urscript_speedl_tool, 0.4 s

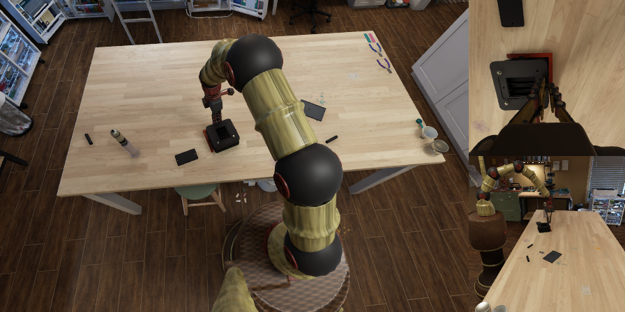R -86 866 594, 0 100 0, -41 0 91, 8. Base. Camera 965, 0 91 42, 100 0 0

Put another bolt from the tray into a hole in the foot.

speedl(in_tool([-0.004, -0.004, 0.018, -0.01, -0.01, -0.17]), a=5)
rq_move(244)
set_base([0.000, 0.000, 0.000])
